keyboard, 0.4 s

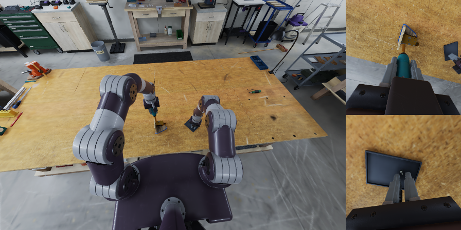R 187 932 472, 0 100 0, 92 0 -40, 12. L -135 669 458, 0 100 0, 98 0 22, 29. Base. Camera 954, 0 84 54, 100 0 0

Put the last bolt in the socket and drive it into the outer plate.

R> f2 s1 q3 l1 L> x29
